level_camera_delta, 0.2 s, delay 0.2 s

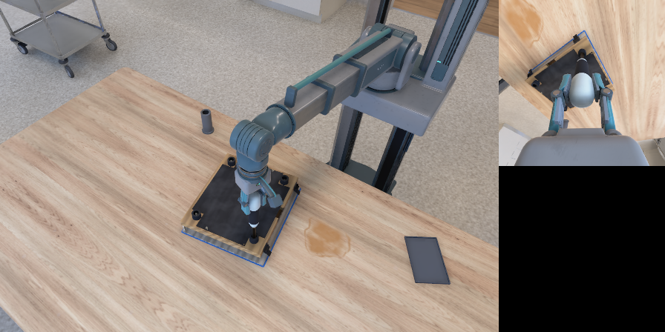R -2 788 552, 1 100 0, -83 1 -56, 36. Base. Camera 1032, -1 76 65, 100 2 0

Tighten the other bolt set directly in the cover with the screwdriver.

R497478501500500500464
